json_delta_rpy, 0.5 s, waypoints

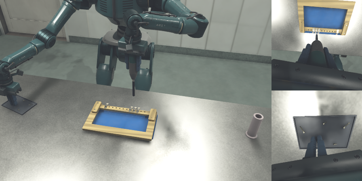R 553 -423 17, 0 0 -100, 7 100 0, 6. L 472 174 260, -1 0 -100, -14 -99 0, 35. Base. Camera 1361 393 832, -77 -18 -61, -23 97 0

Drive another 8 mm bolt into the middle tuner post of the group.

{"right": {"position": {"x": -2.0, "y": 1.6, "z": -0.5}, "rotation": {"roll": 0.0, "pitch": 0.1, "yaw": 0.0}, "grip": 0.10}, "left": {"position": {"x": -0.2, "y": 0.0, "z": 1.1}, "grip": 0.01}, "base": {"forward": 0.0, "left": 0.1, "turn_left": 0.0}}
